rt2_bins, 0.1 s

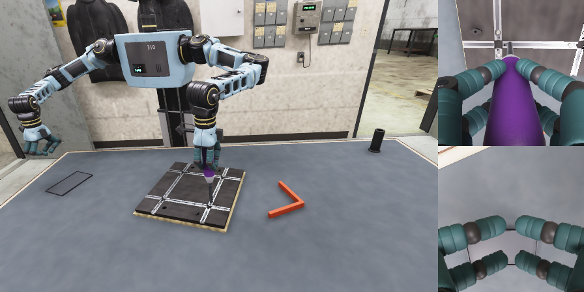R 445 -350 106, 0 0 -100, -100 8 0, 6, tips 19 -11 109, 19 11 109, -19 11 109, -19 -11 109. L 482 378 171, -3 -2 -100, -100 1 3, 8, tips 20 12 129, 19 -12 129, -19 -10 129, -19 11 129. Base. Camera 1052 589 548, -85 -26 -46, -27 96 -5

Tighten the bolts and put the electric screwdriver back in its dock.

0 128 128 128 128 128 128 241 128 128 128 128 128 128 128 128 128 128 128 128 128 128 127 128 128 128 255 128 128 128 128 128 128 128 128 128 128 128 128 128 128 128
